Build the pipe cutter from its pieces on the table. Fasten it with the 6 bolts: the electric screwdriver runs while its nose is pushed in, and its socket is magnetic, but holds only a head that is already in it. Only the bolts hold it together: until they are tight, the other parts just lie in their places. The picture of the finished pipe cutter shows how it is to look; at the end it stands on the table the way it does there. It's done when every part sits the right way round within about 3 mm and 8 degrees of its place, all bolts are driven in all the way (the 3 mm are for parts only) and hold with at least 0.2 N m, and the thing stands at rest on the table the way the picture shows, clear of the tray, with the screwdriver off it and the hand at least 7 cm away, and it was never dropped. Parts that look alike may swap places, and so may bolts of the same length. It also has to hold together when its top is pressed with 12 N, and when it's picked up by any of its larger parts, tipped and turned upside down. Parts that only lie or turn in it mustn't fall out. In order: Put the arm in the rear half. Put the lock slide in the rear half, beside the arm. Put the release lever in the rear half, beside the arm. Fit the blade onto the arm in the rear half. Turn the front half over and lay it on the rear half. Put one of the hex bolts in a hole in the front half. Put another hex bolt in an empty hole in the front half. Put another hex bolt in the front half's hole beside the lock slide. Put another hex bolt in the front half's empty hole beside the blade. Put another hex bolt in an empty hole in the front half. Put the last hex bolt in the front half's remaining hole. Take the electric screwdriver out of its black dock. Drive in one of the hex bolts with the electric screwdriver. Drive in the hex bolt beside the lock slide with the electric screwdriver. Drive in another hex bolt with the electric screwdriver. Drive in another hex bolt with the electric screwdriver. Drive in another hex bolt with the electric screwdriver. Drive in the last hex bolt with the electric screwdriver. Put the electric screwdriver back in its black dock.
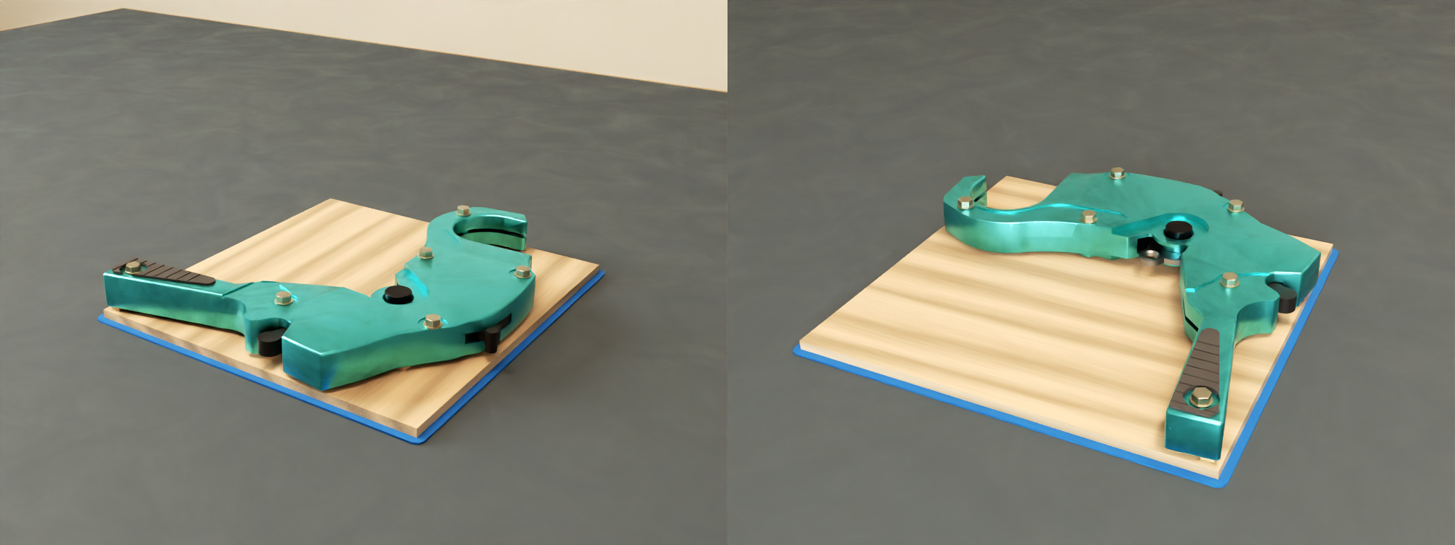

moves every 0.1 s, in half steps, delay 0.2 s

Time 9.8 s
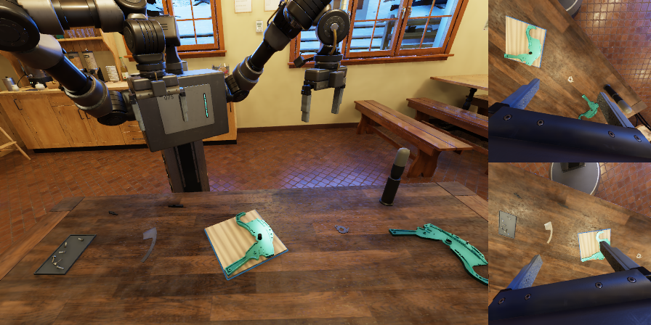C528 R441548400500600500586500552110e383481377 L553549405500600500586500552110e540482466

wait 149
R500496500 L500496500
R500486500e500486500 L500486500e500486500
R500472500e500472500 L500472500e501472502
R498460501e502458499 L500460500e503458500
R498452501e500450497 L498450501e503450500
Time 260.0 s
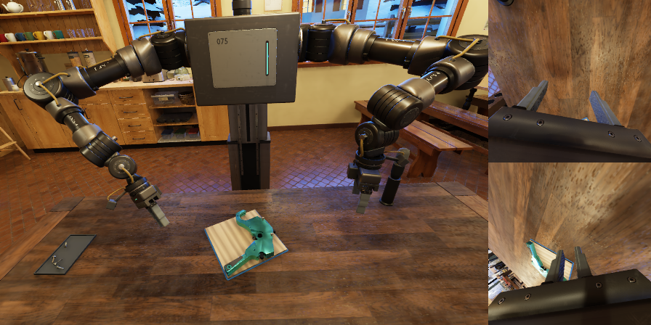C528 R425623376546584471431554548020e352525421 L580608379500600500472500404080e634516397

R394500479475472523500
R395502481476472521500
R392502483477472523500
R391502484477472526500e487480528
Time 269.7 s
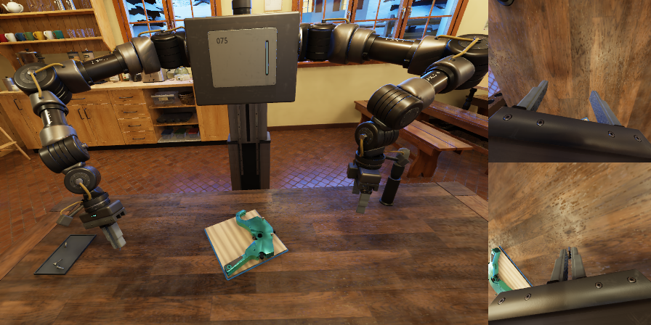C528 R408626360529593477407533515008e357521410 L580608379500600500472500404080e633516397

R608498501523524494500
R608496499523524494500
R607496497523526494500
R608496499525526496500
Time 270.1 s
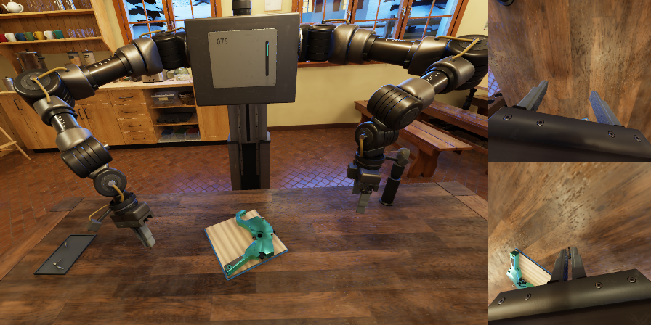C528 R431625360531594488413533537008e370524396 L580608379500600500472500404080e634516397

R605498501525524496500e581514444
R604498499523524497500
R602496501524526499500
R604496499524526499500
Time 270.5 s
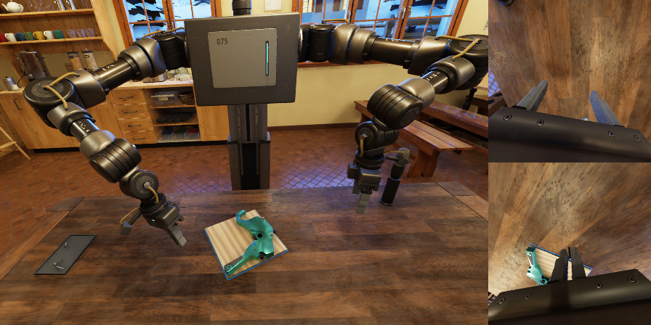C528 R454625360532595499423527558008e387528385 L580608379500600500472500404080e633516397

R604496497523524500500
R604498497524524501500
R606498498524526501500
R606496498522526503500e605508475
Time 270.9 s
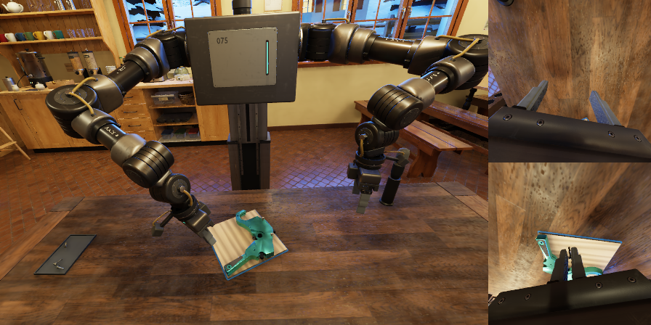C528 R473624360533594508434517573008e401531379 L580608379500600500472500404080e633516397

R596496498521522504500
R576504499518518504500
R548516500511512501500
R521528501
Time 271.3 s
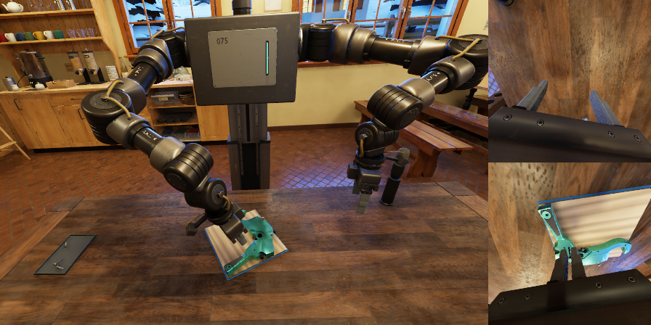C528 R497624360533592520450500586008e428534374 L580608379499600500472500404080e633516397

R503532500502502499500
R497520500
hold
hold
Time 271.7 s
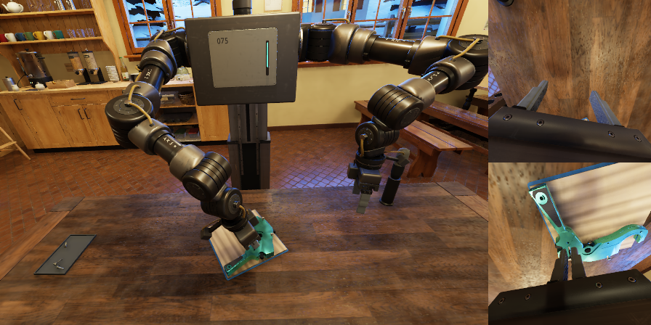C528 R502629360534592522453496588008e433538375 L580608379500600500472500404080e633516397

hold
hold
hold
hold
